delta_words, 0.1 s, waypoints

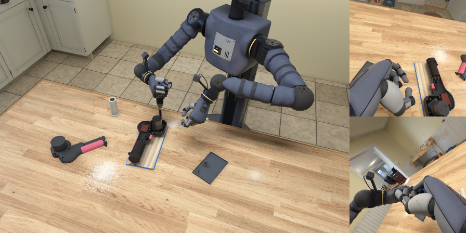R 0 752 934, 96 6 -29, -28 -7 -96, 0, tips 35 65 102, 20 40 67, 5 37 69, -9 31 65, -21 29 64. L 36 829 828, -64 71 28, 9 -29 95, 4, tips 18 -33 106, 18 -61 108, 6 -43 74, -10 -40 66, -21 -39 60. Base. Camera 1016, 0 70 71, 100 0 0

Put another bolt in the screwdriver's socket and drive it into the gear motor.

R left 2 near 1 tipaway 0t499502499i500506486m500507483r499511491l500511486 L right 0 open 1t500500500i500500500m500500500r500500500l500500500 B500500500
